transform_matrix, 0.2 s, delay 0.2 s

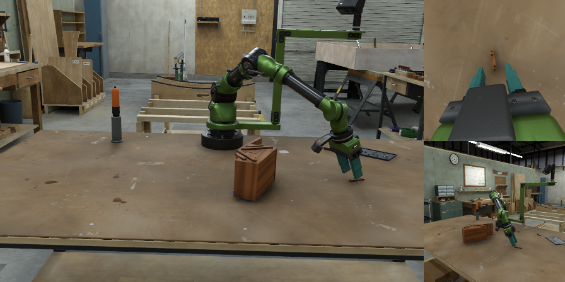R 395 407 36, -17 37 -91, 92 40 -1, 46. Camera 1688 -30 473, -97 -1 -26, -1 100 3
matrix: -0.363 0.916 -0.171 0.395 0.836 0.401 0.375 0.407 0.412 -0.007 -0.911 0.036; gripper: 0.046

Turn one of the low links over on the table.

matrix: -0.278 0.921 -0.272 0.393 0.671 0.389 0.631 0.408 0.687 -0.007 -0.726 0.023; gripper: 0.044
